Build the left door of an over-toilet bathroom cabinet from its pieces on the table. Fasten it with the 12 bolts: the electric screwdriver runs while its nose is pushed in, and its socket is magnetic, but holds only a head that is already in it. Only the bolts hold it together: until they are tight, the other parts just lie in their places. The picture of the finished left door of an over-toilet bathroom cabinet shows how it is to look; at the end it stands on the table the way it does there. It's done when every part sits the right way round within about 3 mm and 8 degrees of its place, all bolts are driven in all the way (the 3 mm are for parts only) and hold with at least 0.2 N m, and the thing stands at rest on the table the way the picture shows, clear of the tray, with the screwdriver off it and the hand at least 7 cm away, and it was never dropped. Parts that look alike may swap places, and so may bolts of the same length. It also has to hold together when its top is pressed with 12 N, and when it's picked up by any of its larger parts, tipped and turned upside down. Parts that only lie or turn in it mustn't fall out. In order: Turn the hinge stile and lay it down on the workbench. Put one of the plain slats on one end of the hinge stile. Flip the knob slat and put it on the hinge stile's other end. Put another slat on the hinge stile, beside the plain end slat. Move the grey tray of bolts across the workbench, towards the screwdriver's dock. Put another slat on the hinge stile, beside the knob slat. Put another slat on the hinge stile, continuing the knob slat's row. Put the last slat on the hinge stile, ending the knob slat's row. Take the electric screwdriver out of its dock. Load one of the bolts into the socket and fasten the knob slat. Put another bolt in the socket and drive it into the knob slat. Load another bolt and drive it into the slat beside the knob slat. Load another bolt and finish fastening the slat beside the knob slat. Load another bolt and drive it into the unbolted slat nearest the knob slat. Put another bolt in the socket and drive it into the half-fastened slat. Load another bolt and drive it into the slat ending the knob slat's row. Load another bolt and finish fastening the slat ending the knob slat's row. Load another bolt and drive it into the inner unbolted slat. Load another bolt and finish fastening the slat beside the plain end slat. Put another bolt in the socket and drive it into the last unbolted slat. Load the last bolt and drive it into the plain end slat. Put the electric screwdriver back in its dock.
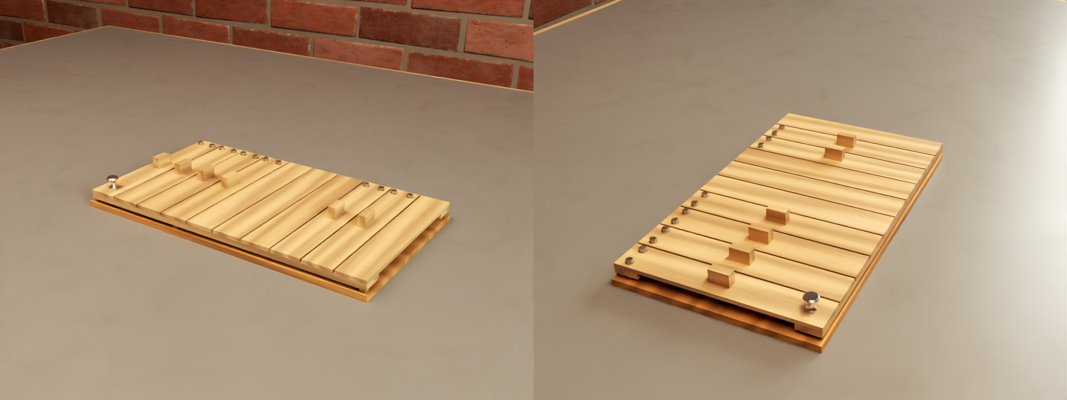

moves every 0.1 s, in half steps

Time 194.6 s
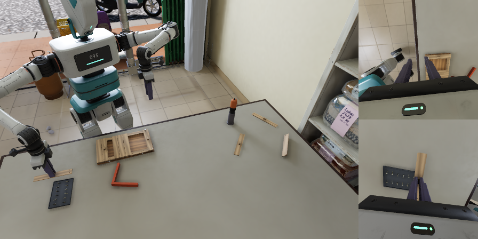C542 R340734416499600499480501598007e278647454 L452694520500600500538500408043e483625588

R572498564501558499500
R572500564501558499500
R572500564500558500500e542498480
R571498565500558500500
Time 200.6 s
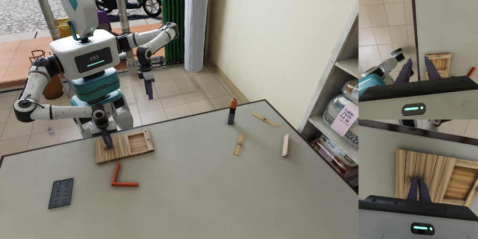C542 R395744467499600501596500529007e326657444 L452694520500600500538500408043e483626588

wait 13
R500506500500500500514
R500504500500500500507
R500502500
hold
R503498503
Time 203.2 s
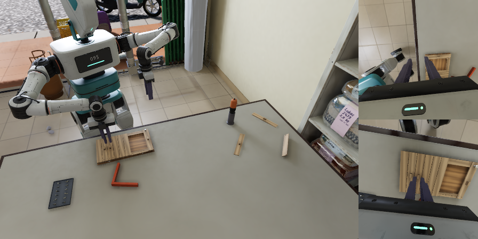C542 R395732467500600501596500529014e325652444 L452694520500600500538500408043e483626588

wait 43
R500500500500500500540
R496500496500500500540
R490500487500500500540
R482502473500502500540
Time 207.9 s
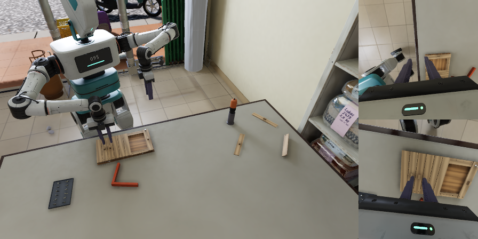C542 R394732466499600501596500529039e323652444 L452694520500600500538500408043e483626588

R473504454500502500540
R462504437500502500540
R455502424500502500540
R450502418500502500540e445490503
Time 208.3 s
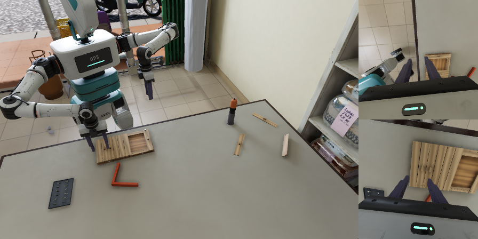C542 R386733453500600501596500527075e313651443 L452694520500600500538500408043e483626588

R448502420500502500540
R450504421500502500524
R450504424
R450502424499502501500
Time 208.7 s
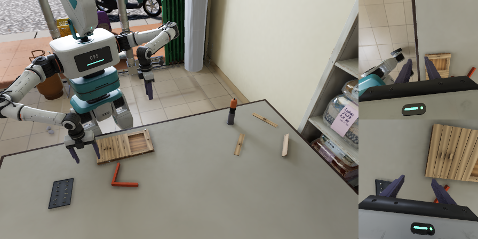C542 R375734435500600502597500526094e302650445 L452694520500600500538500408043e483625588

R448504422
R450504421499502501500
R451504420500504500500
R452502421
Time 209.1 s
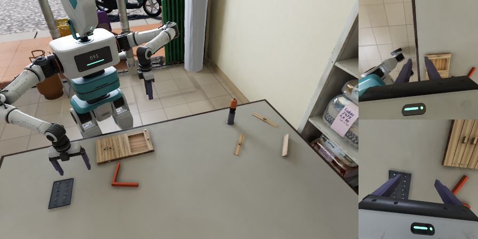C542 R364735418499600502597500524118e297651446 L452694520500600500538500408043e483625588

R452502421
R455502427499502501500
R459500437
R470500454
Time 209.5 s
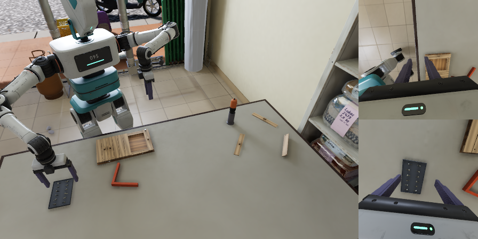C542 R354735402499600502597500523118e296651446 L452694520500600500538500408043e483625588

R482502470
R492502483
hold
hold
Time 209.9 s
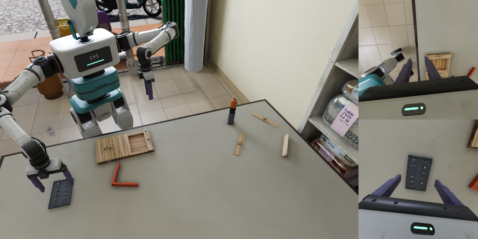C542 R352735398499600502597500523118e297652446 L452694520500600500538500408043e483625588

hold
hold
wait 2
R500500500500502500500
hold
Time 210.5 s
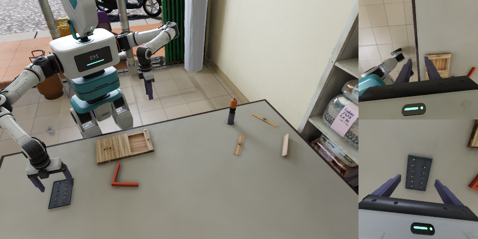C542 R352735398499600501597501522118e297652446 L452694520500600500538500408043e483625588

hold
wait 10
R499506501
R497514500
R497528503
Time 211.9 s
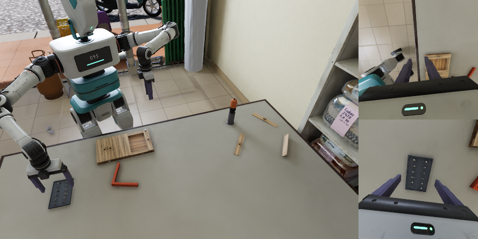C542 R351737398499600501598501522118e297652446 L452694520500600500538500408043e483625588

R498536504
R497540503
R499536501500502500500
R499530501
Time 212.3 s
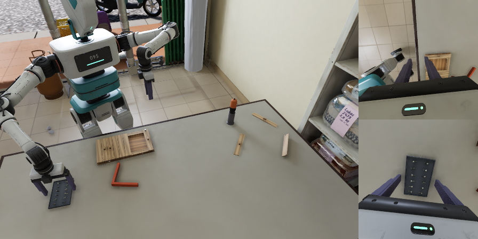C542 R351745398499600502598501522118e298655446 L452694520500600500538500408043e483625588

R497522500
R499516499
R501510499
hold
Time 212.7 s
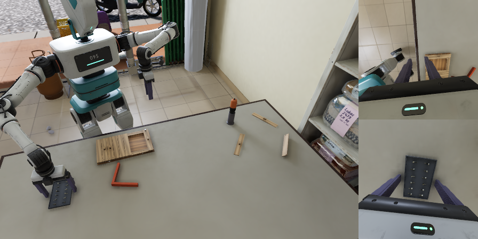C542 R351749398499600501598501521118e299657446 L452694520500600500538500408043e483625588

hold
R500500500499500499460
R500500500499500499460
R500500500500500500460
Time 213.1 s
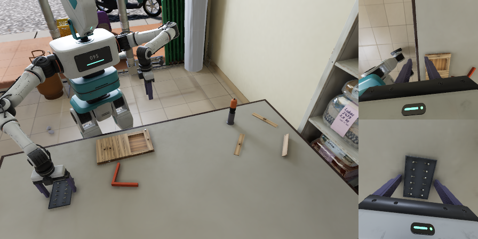C542 R351749398500600501598500521103e298657446 L452694520500600500538500408043e483625588

R500500500500500500460
R500500500500500500460
R500500500500500500490
R500500500500500500490
R500500500500500500490
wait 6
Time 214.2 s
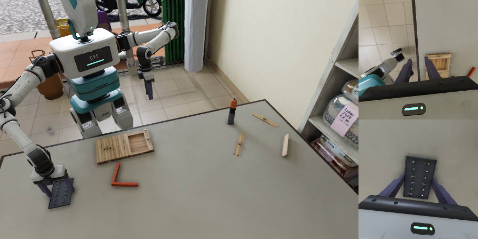C542 R351749398499600501598500521096e298657446 L452694520500600500538500408043e483625588

hold
hold
hold
R500496500
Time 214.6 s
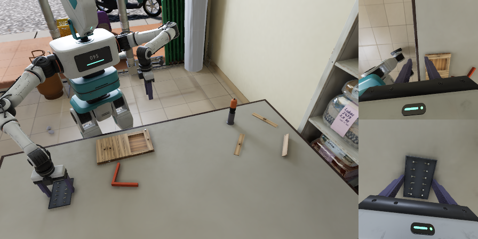C542 R351749398500600501598500521096e298657446 L452694520500600500538500408043e483625588

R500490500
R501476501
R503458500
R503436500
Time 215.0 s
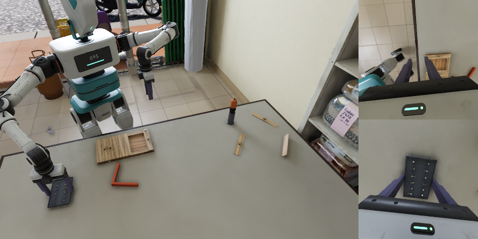C542 R351745398499600501598500521096e297655446 L452694520500600500538500408043e483625588

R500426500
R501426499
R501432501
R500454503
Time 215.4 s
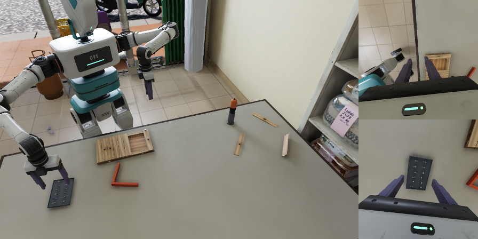C542 R351731398500600500598500521096e294650446 L452693520500600500538500408043e483625588

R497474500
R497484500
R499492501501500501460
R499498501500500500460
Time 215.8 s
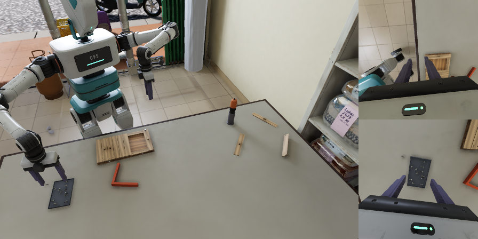C542 R351725399499600501598501521086e294649446 L452694520500600500538500408043e483625588

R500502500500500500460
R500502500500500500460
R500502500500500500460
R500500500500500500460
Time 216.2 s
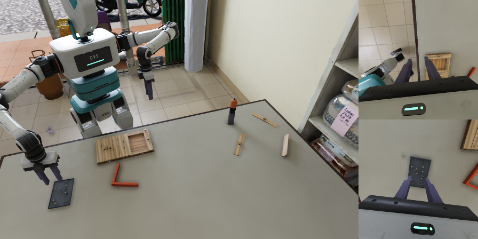C542 R351725399499600501598500521046e294649447 L452694520500600500538500408043e483625588

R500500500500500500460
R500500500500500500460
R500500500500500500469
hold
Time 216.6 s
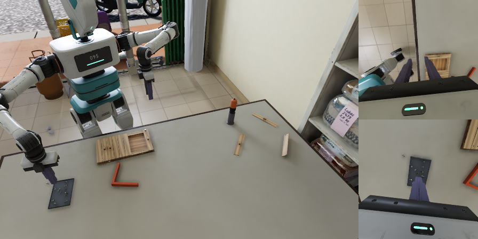C542 R351725399499600501598500521000e294649447 L452694520500600500538500408043e483625588

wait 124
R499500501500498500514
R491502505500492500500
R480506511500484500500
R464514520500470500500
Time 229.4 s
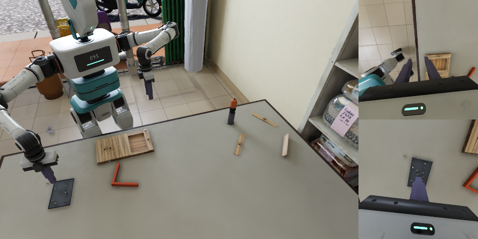C542 R349726399499600501597500526000e291649447 L452694520500600500538500408043e483625588

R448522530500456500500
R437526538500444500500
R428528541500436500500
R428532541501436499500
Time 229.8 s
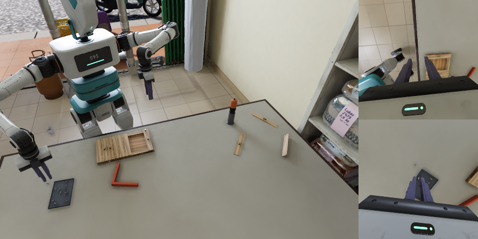C542 R335731407499600500577501563014e278649454 L452694520500600500538500408043e483625588

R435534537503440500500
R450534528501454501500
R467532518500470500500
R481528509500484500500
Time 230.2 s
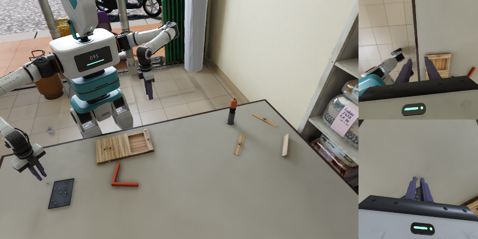C542 R324739414499600500550501586014e269649460 L452694520500600500538500408043e483625588

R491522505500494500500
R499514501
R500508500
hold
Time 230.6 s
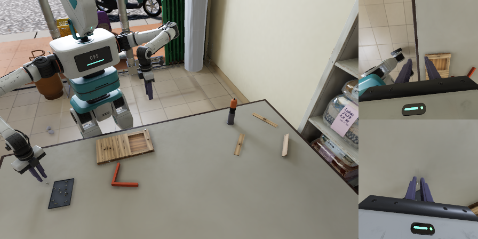C542 R323742414499600500548501588014e269650460 L452694520500600500538500408043e483625588

hold
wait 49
R501502499500498500503
R506506497500496500500
R510510496500494500500
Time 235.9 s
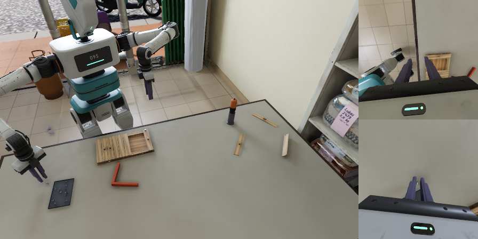C542 R323743414499600500547501588014e269650459 L452694520500600500538500408043e483625588

R514514492501492501500
R516516490501490501503
R517518492500492500496
R511516495499494499500
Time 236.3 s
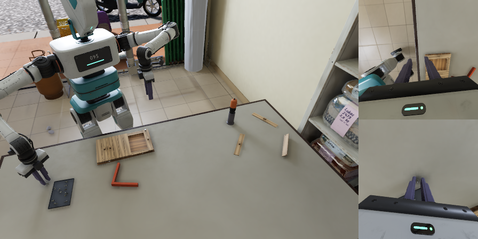C542 R327746412499600500541500591017e273652457 L452694520500600500538500408043e483625588

R507514496
R502512496500500500506
R501510499
R501506501
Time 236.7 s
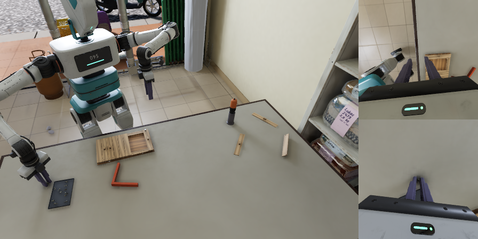C542 R327749411499600500540500592013e275653456 L452694520500600500538500408043e483625588

hold
hold
R501504501500500500487
hold
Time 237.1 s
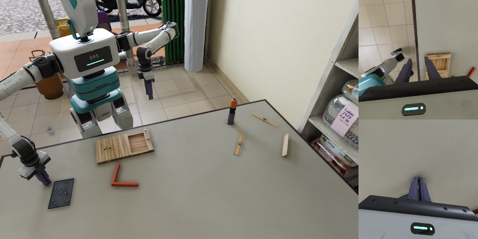C542 R327749411499600500540501592006e275653456 L452694520500600500538500408043e483625588

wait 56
R500502500
R500498500
R500488500
R500474500
R501468499500506500500
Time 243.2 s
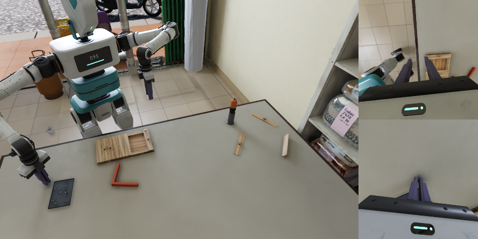C542 R328746412499600500540501592006e274652456 L452694520500600500538500408043e483625588

R507470493500522500500
R514476486500544500500
R523486478500568500500e526496484
R530494474500584500500
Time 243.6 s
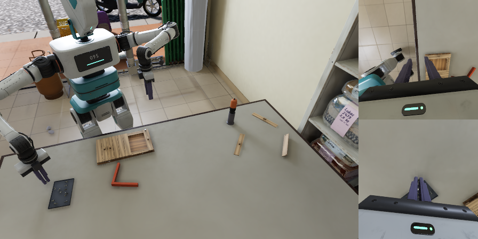C542 R330741409499600500561501579006e276651455 L452694520500600500538500408043e483625588

R535500473500592500500
R535502473500594500500
R533502474500596500500
R533500474499596501500
